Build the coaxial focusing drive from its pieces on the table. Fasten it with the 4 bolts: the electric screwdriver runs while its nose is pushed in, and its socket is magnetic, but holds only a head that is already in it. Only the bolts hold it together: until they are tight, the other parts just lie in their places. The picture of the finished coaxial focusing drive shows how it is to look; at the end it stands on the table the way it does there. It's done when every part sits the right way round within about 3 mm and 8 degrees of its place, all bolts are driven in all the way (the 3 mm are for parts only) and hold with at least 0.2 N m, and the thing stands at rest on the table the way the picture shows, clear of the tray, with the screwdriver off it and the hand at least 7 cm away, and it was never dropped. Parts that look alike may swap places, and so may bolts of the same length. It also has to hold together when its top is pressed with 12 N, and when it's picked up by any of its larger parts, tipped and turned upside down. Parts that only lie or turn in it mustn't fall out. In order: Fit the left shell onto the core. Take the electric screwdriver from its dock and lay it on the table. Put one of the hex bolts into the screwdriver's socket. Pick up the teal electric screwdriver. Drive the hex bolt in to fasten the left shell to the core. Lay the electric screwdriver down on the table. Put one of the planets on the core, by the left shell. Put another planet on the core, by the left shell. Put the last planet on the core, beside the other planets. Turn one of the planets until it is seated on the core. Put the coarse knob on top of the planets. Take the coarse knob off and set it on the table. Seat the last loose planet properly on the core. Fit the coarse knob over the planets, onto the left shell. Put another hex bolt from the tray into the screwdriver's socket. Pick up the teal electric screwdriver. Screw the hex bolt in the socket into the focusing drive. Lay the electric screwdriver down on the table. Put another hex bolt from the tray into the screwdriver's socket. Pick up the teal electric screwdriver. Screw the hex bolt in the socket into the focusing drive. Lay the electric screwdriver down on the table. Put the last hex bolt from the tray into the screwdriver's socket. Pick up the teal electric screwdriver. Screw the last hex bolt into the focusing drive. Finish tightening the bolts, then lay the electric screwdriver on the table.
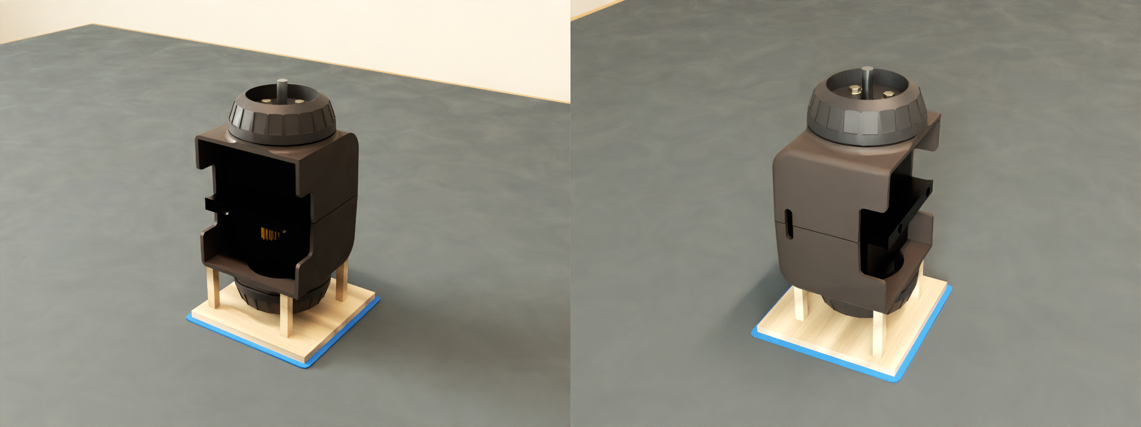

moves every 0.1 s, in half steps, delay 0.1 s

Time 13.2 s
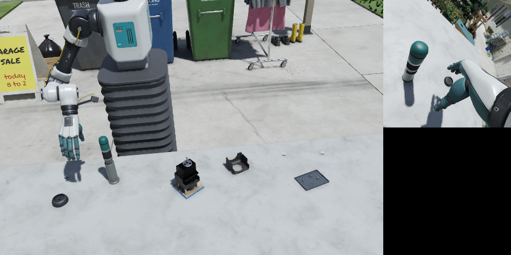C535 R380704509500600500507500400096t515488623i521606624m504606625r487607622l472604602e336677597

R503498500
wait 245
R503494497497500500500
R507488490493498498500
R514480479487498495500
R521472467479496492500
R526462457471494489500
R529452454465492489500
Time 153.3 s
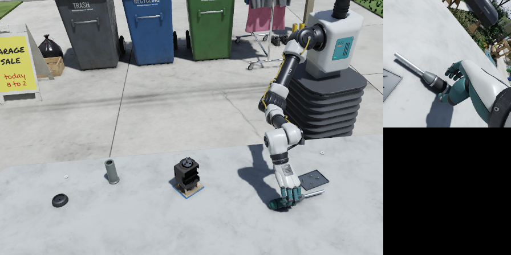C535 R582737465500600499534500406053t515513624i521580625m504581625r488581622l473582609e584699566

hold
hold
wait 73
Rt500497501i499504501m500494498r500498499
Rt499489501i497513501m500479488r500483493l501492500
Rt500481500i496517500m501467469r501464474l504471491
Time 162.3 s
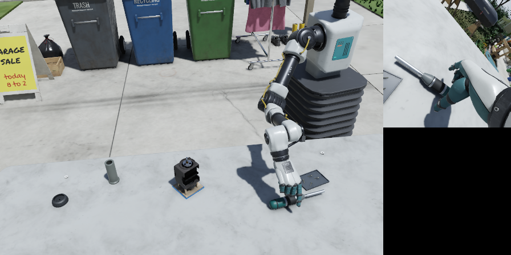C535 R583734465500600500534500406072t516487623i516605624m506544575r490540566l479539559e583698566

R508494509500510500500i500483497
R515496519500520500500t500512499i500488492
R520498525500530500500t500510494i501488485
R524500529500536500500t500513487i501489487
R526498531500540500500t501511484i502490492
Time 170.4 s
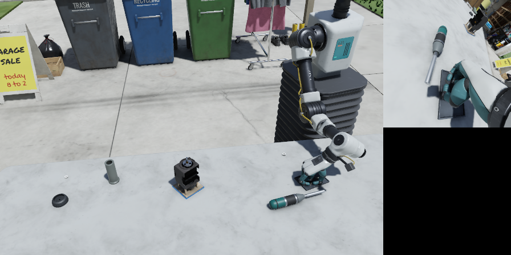C535 R611750489500600500400500495003t517534606i518560607m506544574r490540566l478539560e632714570

Ri500500501
R503504503500500500500
hold
hold
hold
Rt500500501i499501502
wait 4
Rt501503498i501497499m500500499l501500499
Rt501507497i501494497m500500497r500500497l501500497
Rt501509496i502491496
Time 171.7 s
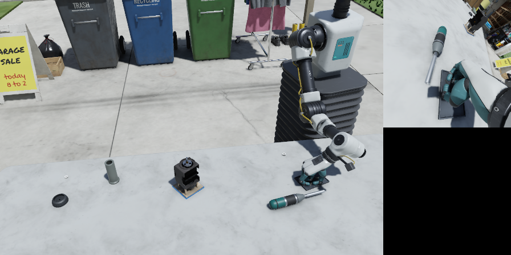C535 R611750489500600500400500495002t517534606i518560607m506544574r490540566l479539559e632714570

Ri501494498m500500497r500500497l501500497
R501494504t500505498i500496499m500500497r500500497l501500498
R501500504t501505497i501495498m500500497l501500498
Rt500506498i501494498m500500497r500500497l500500498
Ri501493497m500500497l500500498
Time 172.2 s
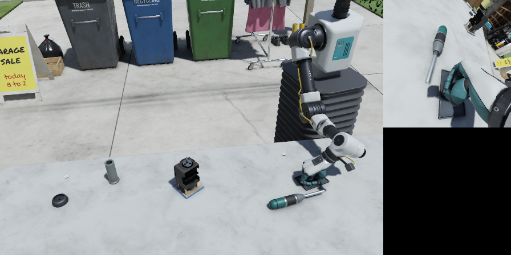C535 R611750489500600500400500495000t518541604i519554605m506544569r490540561l479539555e632714570

Rt501510495i502489495m500500497r500501497l500500498
Rt501511493i502489493m500500497l500501498
Rt502512493i503488493m500500497
Rm500501498r500501499l500501499
R501502501r500501499l500501499
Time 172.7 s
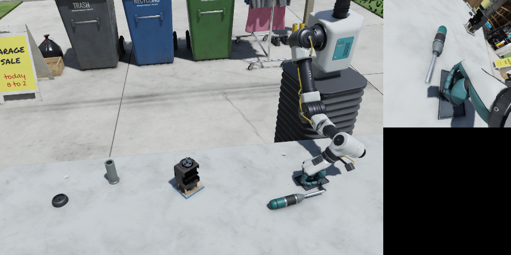C535 R611750489500600500400500495000t518541604i519554606m507544564r490540558l479540552e632714570

Rm500501499
Rr499501499l500501499
Rr499501499
Rr500502499
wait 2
Ri503488492
hold
Rt501512493
hold
R503492503
R500476503
R500462500501494499500
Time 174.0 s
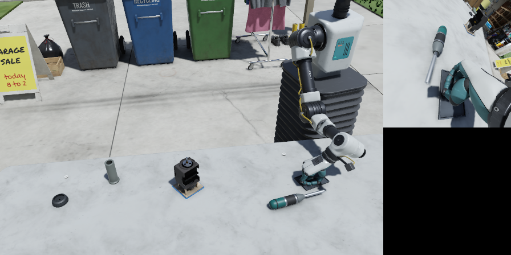C535 R611750489500600500400500495000t518541605i519554606m507545562r490543556l478542551e632714570

R500456497503486497500
R500464494507476496500
R499468493510470493500
R499470490512464492500
R498472489512462492500
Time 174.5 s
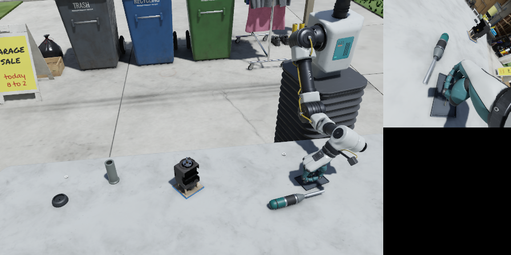C535 R611742488502600504402503482000t518541605i519554606m507545562r490543556l478542551e630713568

R499474487512460492500
R499478487513460493500i503487491
R499480487512460492500
R499484487512460492500
R500486489512460492500t501512493
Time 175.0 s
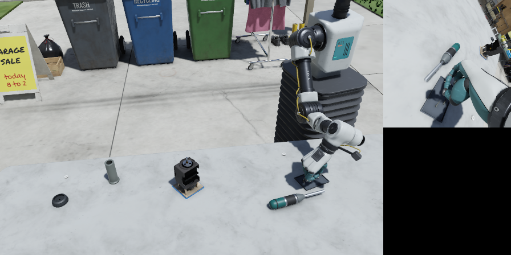C535 R611737485505599516413513452000t518541605i519554606m507545562r490543556l478542551e626712566

R500488489512460492500
R500488489510460493500
R500490489512460492500
R500492489512460492500
R499494487512460492500
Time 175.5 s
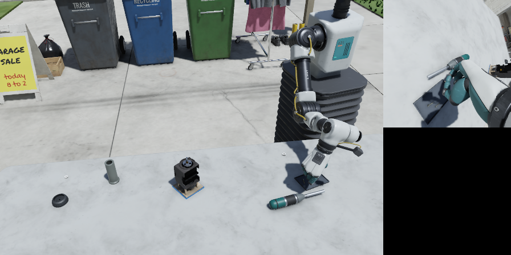C535 R610735482504596528434524428000t518541605i519553607m507545562r490543556l478542551e622709562

R501494486512460492500
R499494487512460492500t501512494
R502498490512460492500
R502500490510460493500
R502502490512460492500i503487490
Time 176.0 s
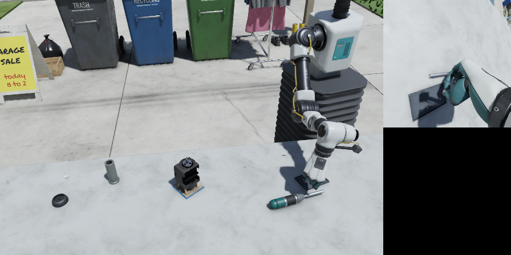C535 R610735479500592538463535414000t518541605i519554607m507545562r490543556l478542551e619705558

R500504489512460492500
R500508489512460492500
R500512489510460493500
R502512490510462493500
R502512490510466493500
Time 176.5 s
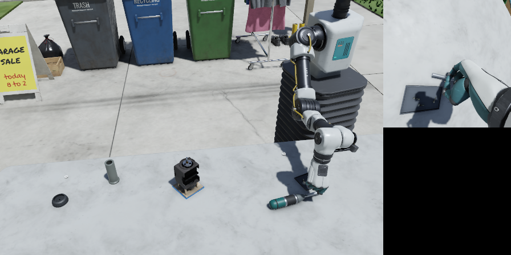C535 R610737476491588546495546411000t518541605i519554607m507545562r490543556l478542551e618700553

R502510493509474495500
R502506496504482496500
R501500499501490499500
hold
hold
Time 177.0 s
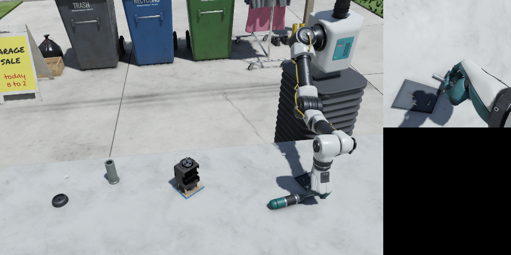C535 R609740474485586549515551415000t518541605i519554607m507545562r490543556l478542551e618695549

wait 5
Rt501511494
hold
hold
hold
Ri503486489
hold
R504496504
R517498506
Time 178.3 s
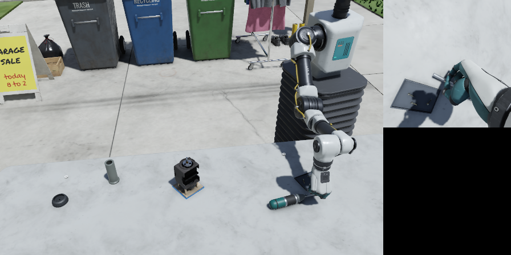C535 R609740474485586549515551415000t518541605i519554607m507545562r490543556l478542551e619695549

R532500511
R553502516
R564504520
R560506518
R543510515
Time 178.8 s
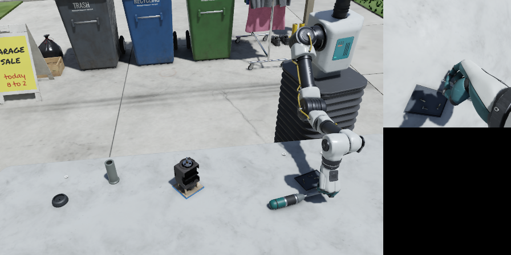C535 R620741477485586549515551415000t518541605i519554607m507545562r490543556l478542551e623698551

R522520509
R508524506
R496520501
R493510498
R493500498
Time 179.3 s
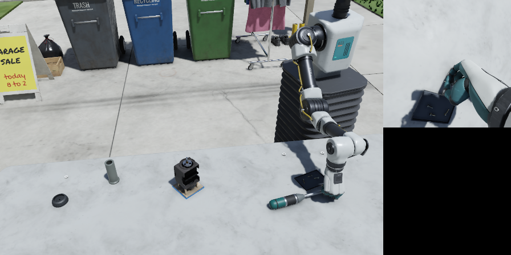C535 R623746478485586549515551415000t518541605i519554607m507545562r490543556l478542551e626700553

hold
hold
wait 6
R499496501499498499500
Ri503486488
R496498501
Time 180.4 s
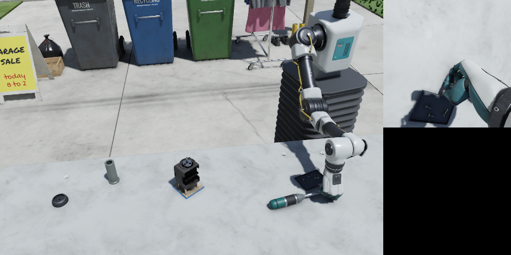C535 R622746478485586549516551415000t518541605i519554607m507545562r490543556l478542551e626700553

R494498503t501510495
R493498501
R494496500
hold
R496498501
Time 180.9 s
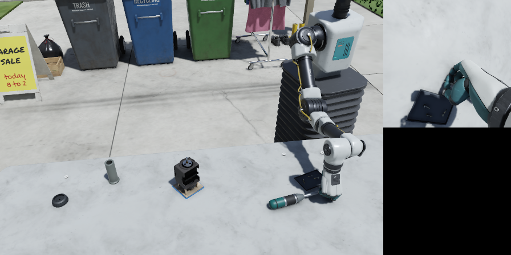C535 R621747477485586548516551415000t518541605i519554607m507545562r490543556l478542551e625700553

hold
R497500506
R497500503500500497500
R497500500502500493500
R496500501505500487500
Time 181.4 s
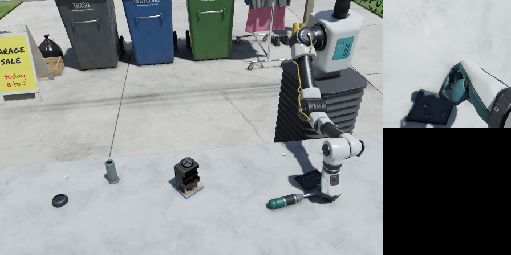C535 R621747477486586548517550415000t518541605i519553607m507545562r490543556l478542551e624700553

R496498501505502482500
R494496503505502479500
R494492500505500479500
R496492501505500482500
R496492501501500486500
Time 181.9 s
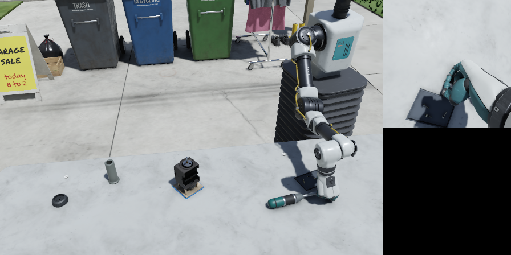C535 R620747477497586552523551417000t519541605i519553607m507545562r490543556l478542551e620697551

R496496501488500490500
R496494501476500492500
R497496503471500492500
R497494503471502492500
R497496503471500492500
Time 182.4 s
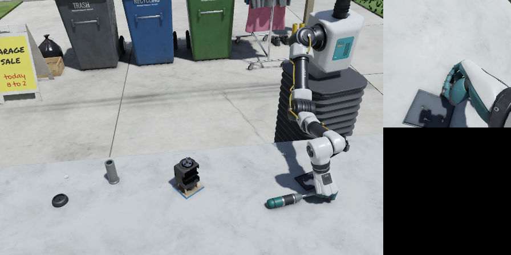C535 R620747476505592540528537411000t519541605i519553607m507545562r490543556l478542551e614702556

R497496503471500492500
R497498503471500492500
R496498501471500492500
R496498501472500490500
R497498500471500492500
